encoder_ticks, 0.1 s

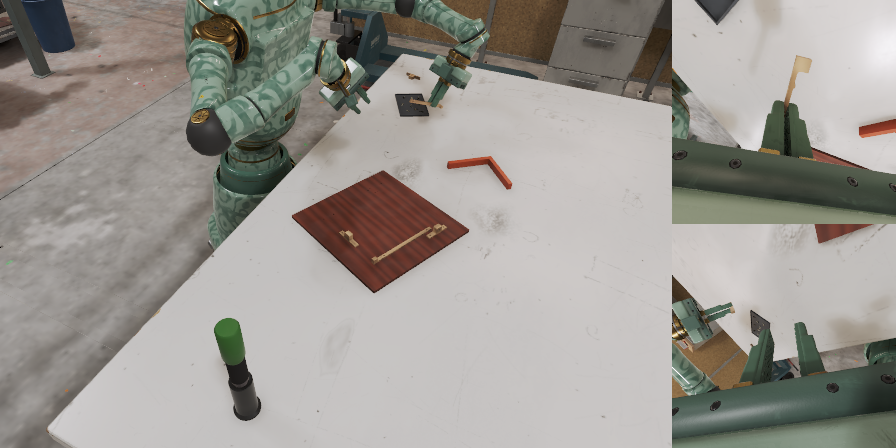R joints 84 60 -59 132 114 -79 124, 450 -124 206, 22 60 -77, -45 -63 -63, 24. L joints 97 32 -86 70 147 -109 -37, 566 157 105, -30 -35 -89, 91 -37 -17, 3. Torso joints 214. Base. Camera 868 -1129 792, -32 66 -68, 90 44 0
2999,2726,1380,3547,3341,1153,3463,24,3156,2415,1068,2847,3725,804,1629,3,214,0,0,2048

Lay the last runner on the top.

2987,2717,1388,3550,3317,1190,3483,24,3131,2370,1117,2828,3734,785,1508,0,214,0,0,2048
